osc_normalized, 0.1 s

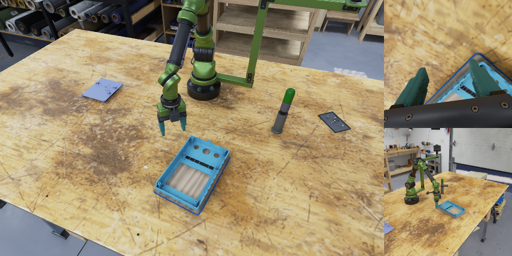R 380 6 847, 2 -1 -100, -66 75 -3, 71. Camera 924 304 1481, -65 -26 -72, -36 93 -2

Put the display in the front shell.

[-0.051, -0.110, 0.003, 0.003, 0.002, -0.146, -0.50]
